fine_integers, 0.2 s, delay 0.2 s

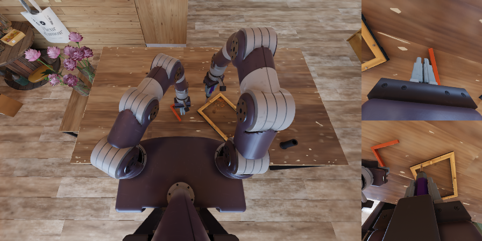R 476 -171 211, 0 1 -100, 50 -87 -1, 31. L 403 -14 61, -21 -4 -98, -11 99 -2, 6. Base. Head 0 68. Camera 1 -1 912, 37 0 -93, 0 -100 0
47577,-17137,21074,-30237,-8092,-66,3144,40333,-1428,6098,1545,-29219,394,600,0,0,0,-9,11854

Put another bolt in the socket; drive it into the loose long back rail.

47578,-17122,21179,-30240,-8092,-73,35,42578,5035,6127,-734,-32433,598,800,4,2,6,-4,11856
